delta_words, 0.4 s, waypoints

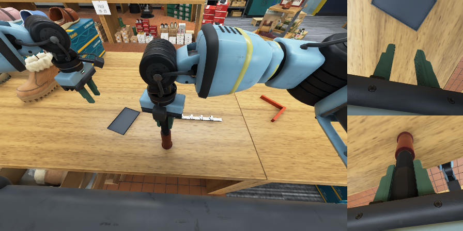R -29 331 217, -1 100 -1, 98 1 -22, 27. L -311 321 337, 0 100 0, -8 0 -100, 32. Base. Camera 1262, 0 80 60, 100 0 0

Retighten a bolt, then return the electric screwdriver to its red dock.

R down 3 near 2 tipaway 0 open 23 L right 0 B500500500
